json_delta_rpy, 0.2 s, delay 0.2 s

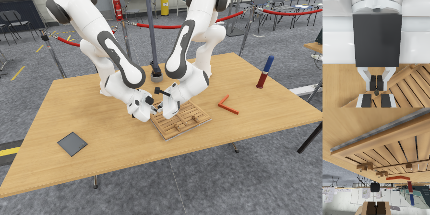R 505 -117 879, 19 71 -67, -97 25 -1, 2. L 514 -87 898, -20 -75 -63, -97 26 0, 12. Camera 1155 -205 1467, -74 14 -65, 23 97 -5

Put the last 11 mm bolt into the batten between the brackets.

{"right": {"grip": 0.00}, "left": {"position": {"x": -0.6, "y": -2.4, "z": -2.6}}}
